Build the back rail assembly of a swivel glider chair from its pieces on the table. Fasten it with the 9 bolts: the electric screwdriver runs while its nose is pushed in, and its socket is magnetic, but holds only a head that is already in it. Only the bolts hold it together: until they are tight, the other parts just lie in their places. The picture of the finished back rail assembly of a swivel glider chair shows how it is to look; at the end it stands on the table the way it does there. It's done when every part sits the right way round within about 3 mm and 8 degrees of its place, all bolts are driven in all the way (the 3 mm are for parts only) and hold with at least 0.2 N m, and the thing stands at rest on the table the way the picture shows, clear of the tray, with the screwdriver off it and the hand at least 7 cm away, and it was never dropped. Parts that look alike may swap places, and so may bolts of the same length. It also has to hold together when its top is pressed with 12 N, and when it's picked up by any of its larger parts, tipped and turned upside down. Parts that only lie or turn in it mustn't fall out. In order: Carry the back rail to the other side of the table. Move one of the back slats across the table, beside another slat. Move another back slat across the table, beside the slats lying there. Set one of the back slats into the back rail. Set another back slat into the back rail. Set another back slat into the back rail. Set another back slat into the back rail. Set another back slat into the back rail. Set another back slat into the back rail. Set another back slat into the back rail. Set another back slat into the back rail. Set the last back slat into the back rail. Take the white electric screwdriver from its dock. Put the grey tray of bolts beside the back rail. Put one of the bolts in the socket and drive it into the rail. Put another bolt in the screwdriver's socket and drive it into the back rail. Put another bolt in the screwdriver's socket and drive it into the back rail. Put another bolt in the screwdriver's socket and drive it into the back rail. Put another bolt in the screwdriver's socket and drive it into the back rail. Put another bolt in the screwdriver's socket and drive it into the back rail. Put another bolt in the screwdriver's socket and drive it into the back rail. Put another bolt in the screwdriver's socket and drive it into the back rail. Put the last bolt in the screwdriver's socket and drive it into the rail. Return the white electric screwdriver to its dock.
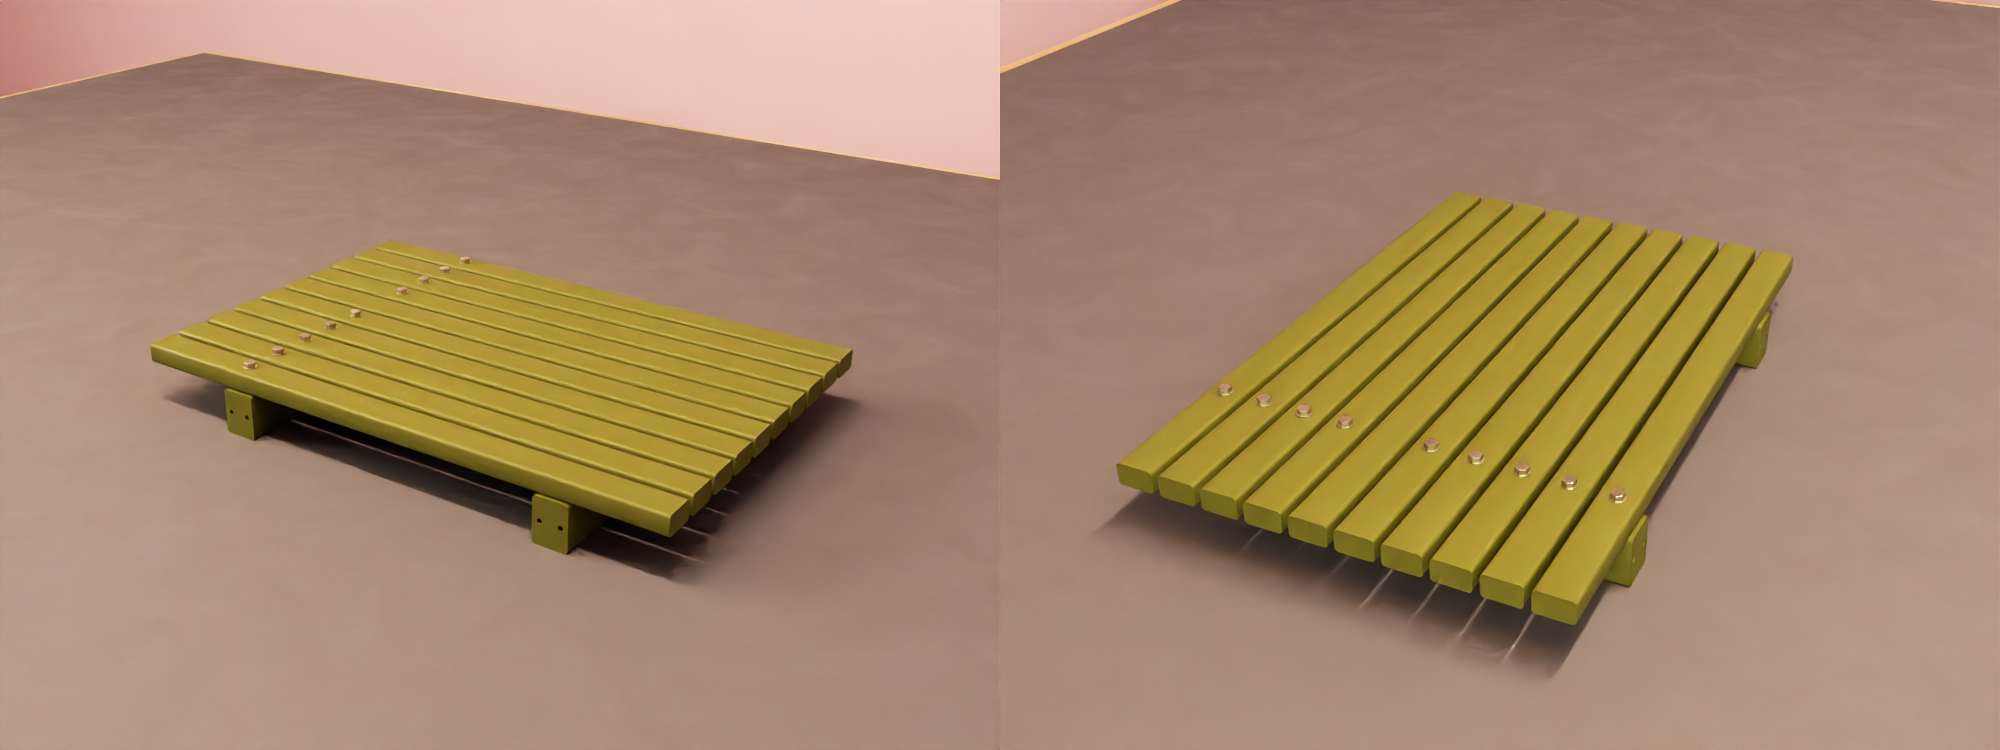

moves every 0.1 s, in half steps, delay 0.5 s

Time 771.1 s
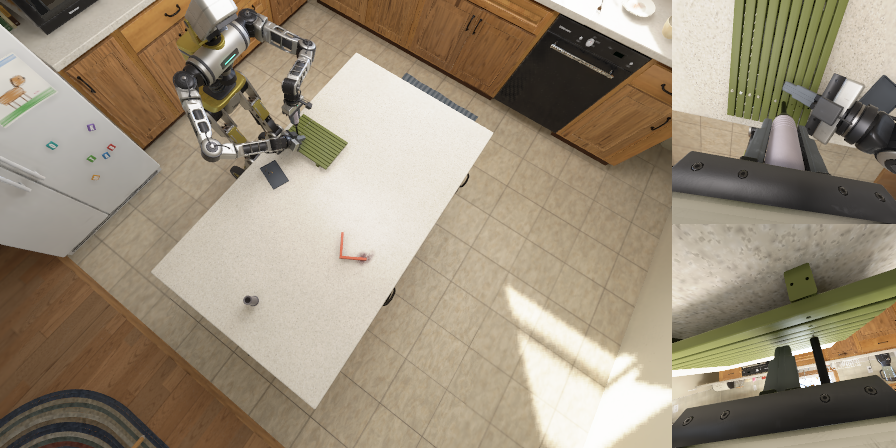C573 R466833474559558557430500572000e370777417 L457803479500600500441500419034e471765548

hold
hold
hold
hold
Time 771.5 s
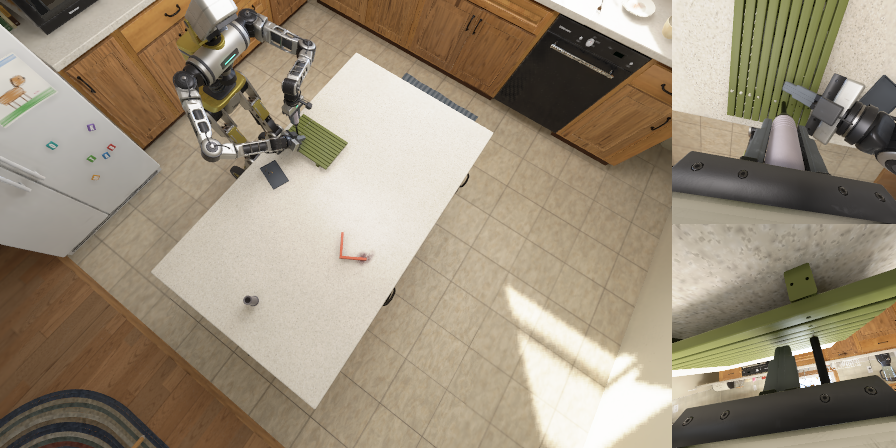C573 R466833474559558557430500572000e370777417 L457804479500600500441500419034e471765548

hold
hold
L500510500
hold
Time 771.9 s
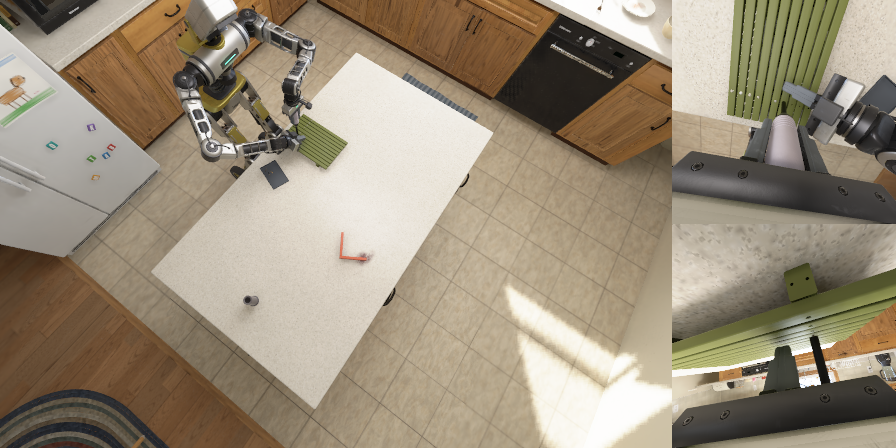C573 R466833474559558557430500572000e370777417 L457804479500600500441500419034e471765548

hold
hold
hold
hold
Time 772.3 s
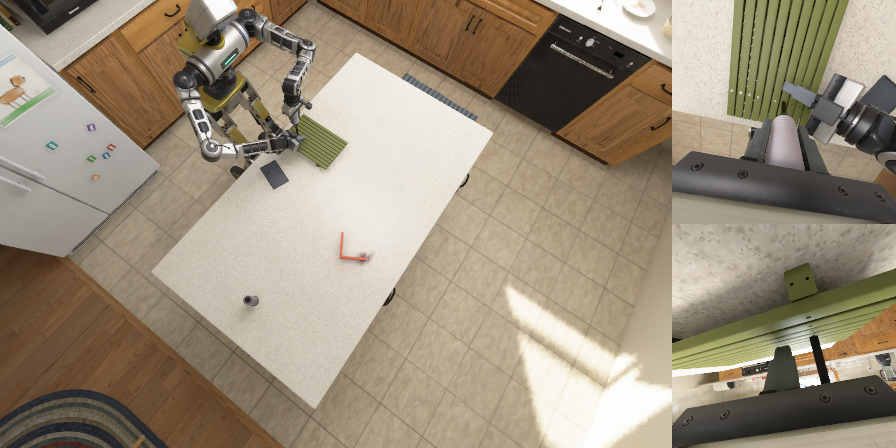C573 R466833474559558557431500572000e370777417 L457804479500600500441500419034e471765548

hold
hold
hold
hold
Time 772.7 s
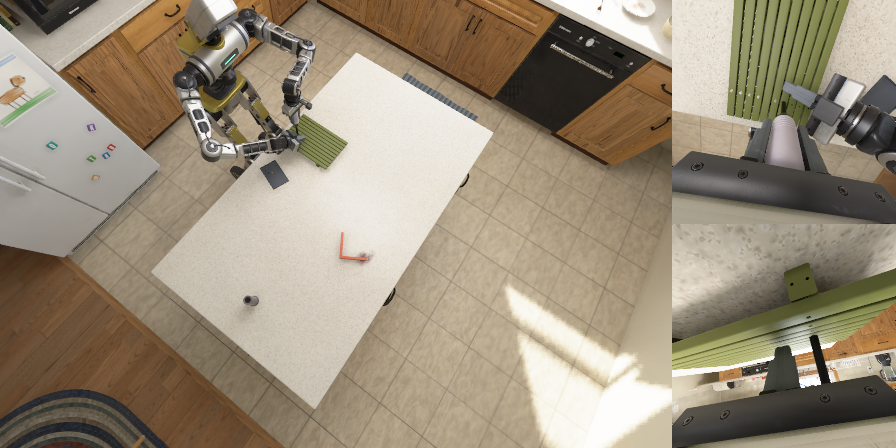C573 R466833474559558557431500572000e370777417 L457804479500600500441500419034e471765548

L500510500
hold
hold
hold
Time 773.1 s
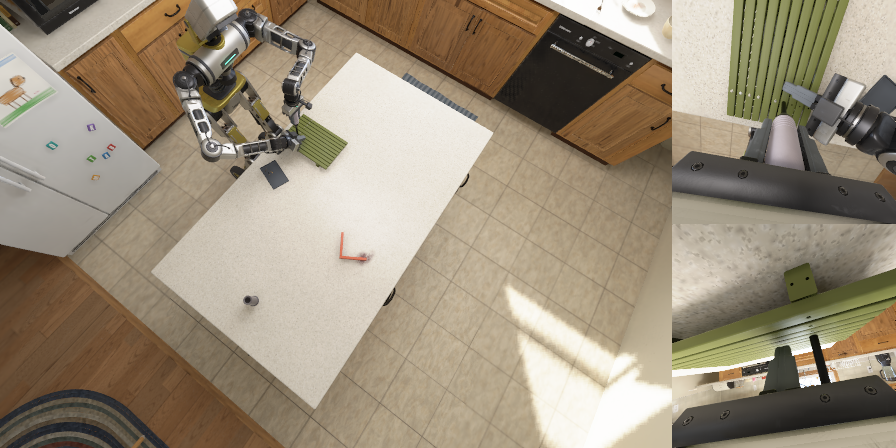C573 R466833474559558557431500572000e370777417 L457804479500600500441500419034e471765548

hold
hold
hold
hold
